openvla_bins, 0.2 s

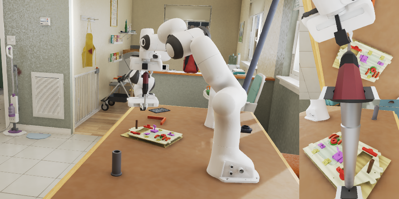R -33 53 1893, 16 51 -84, -98 0 -19, 0. L -23 -147 1832, -4 98 22, 99 7 -15, 34. Camera 590, 4 -98 -22

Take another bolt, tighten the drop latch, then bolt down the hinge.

128 128 128 128 128 128 0 128 127 128 128 128 128 0
